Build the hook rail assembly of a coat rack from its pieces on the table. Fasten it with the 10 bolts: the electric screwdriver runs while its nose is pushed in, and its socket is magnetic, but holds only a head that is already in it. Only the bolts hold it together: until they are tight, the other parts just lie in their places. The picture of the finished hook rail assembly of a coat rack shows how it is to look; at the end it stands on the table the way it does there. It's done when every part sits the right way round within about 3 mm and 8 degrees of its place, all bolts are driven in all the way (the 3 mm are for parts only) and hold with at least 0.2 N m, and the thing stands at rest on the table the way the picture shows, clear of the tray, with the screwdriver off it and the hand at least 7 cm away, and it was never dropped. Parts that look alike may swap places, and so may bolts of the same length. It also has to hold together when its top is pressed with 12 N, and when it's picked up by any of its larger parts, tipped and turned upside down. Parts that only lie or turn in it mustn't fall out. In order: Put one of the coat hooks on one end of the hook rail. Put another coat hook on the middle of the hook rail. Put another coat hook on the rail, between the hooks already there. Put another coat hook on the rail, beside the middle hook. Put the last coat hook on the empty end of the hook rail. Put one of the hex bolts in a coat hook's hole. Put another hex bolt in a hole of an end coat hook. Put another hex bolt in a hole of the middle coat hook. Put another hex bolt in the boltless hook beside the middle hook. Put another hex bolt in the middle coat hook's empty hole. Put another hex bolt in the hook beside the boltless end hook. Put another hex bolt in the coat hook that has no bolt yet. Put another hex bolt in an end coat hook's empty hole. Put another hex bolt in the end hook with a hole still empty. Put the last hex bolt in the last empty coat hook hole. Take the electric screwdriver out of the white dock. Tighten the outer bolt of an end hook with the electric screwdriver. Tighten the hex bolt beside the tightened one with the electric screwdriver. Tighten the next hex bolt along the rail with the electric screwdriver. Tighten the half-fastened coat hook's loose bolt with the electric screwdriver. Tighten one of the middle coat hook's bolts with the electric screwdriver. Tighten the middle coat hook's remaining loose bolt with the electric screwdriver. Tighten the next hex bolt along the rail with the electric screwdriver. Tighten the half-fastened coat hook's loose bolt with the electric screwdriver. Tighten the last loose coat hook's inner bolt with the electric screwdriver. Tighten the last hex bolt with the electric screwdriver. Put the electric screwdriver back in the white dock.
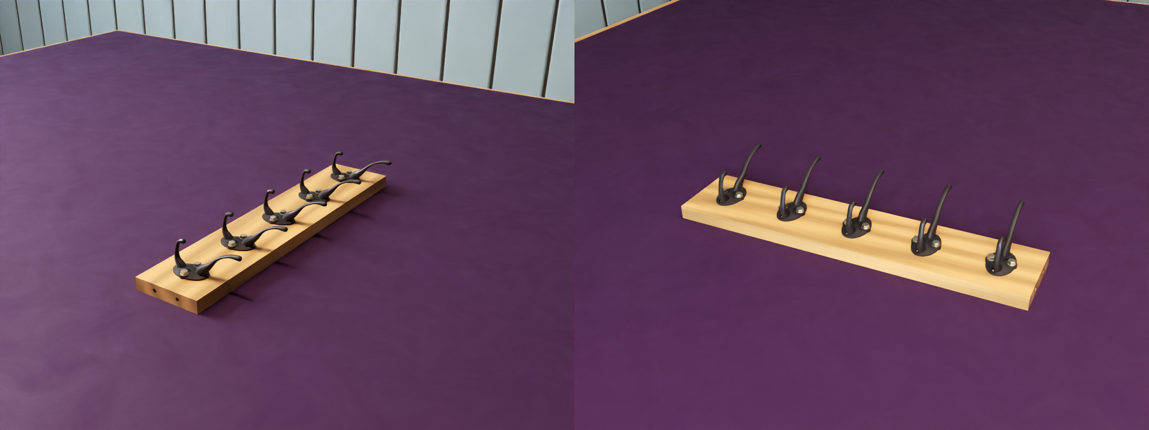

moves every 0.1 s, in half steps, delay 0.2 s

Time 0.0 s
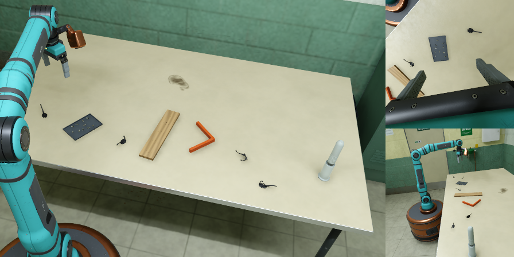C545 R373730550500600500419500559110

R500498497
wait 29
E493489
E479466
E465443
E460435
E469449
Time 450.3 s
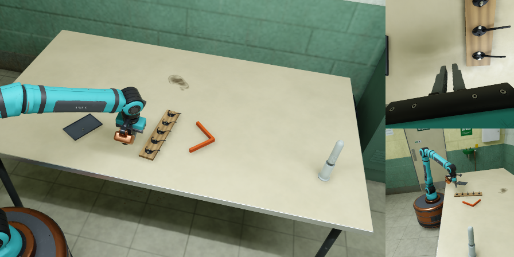C545 R445783513491599511598511481012

R391494554444476515500
R392494552443476510500
R393496551442476505500
R396500549442476500500
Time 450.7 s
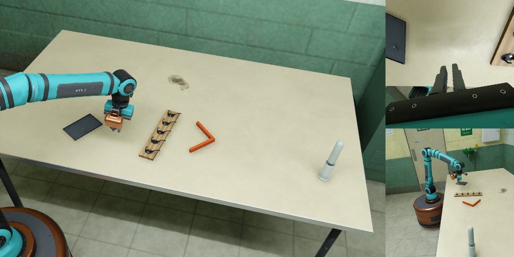C545 R429783522482596481598517490012

R396502551441476495500
R395504552443476491500
R394506556447476486500
R393508554452476483500
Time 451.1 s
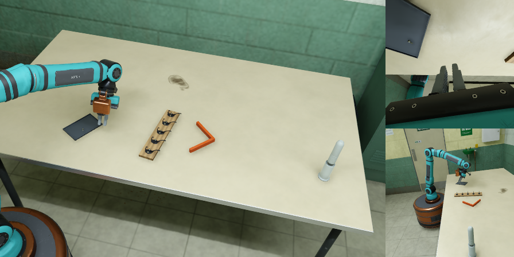C545 R412783530487585449599514498012

R398514551456476482500
R406520545463476483500
R425530537469478486500
R449540525477482488500
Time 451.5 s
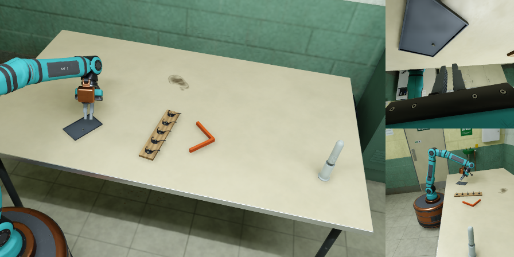C545 R396785539502569428600506508012

R472546513485488492500
R487540504
R496528499
R500514498
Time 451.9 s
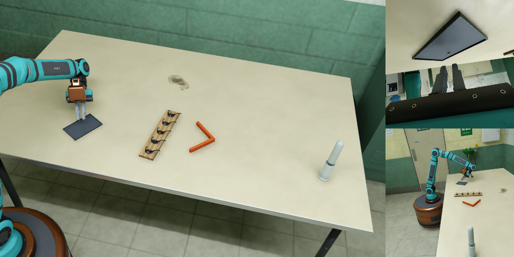C545 R388791543514559420598500517012

hold
hold
hold
hold
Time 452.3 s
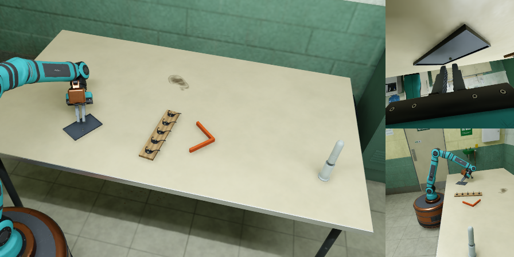C545 R388794543514558420598500518012

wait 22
R501500494
R502502490
R505506485
R506506479
R507508473
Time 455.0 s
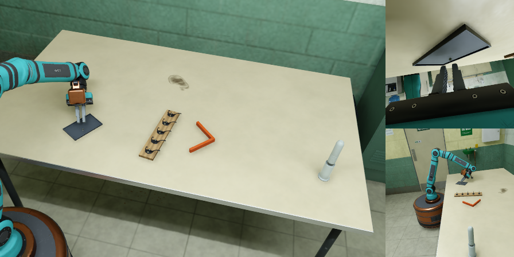C545 R388794542514558420598500518012

R507510471500502502500
R509512475
R507514481
R504514489
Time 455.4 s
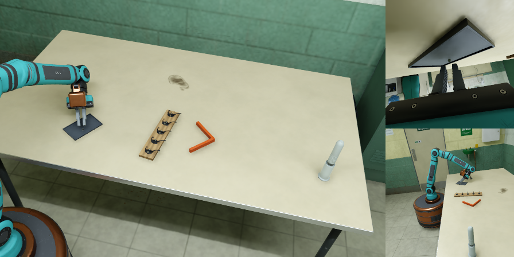C545 R389796539514558420598501517012

R501514492
R501510496
R500506498
hold
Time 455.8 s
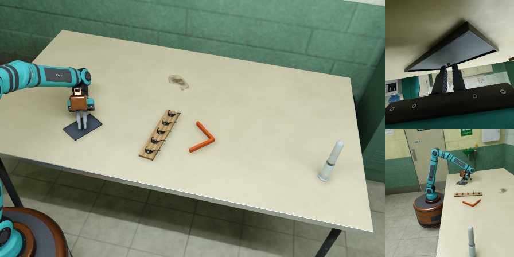C545 R390799537513558420599501517012

R500500498500500500497
R500500498500500500508
R498500498500500500497
R498500498500500500497
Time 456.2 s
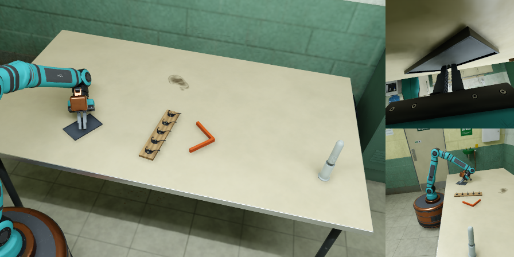C545 R390799537513558420599501517009

hold
hold
hold
R500500498502500500500
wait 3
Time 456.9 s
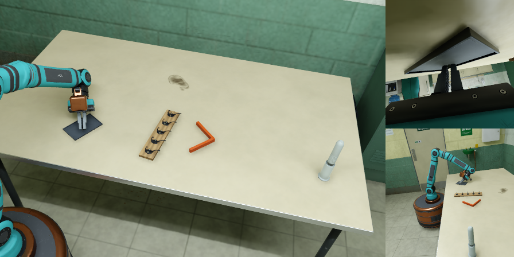C545 R390799537513558420599501517006

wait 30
R500496498
R500482498
R500464498502500500500
R505442497508504503500
R515432493517510507500
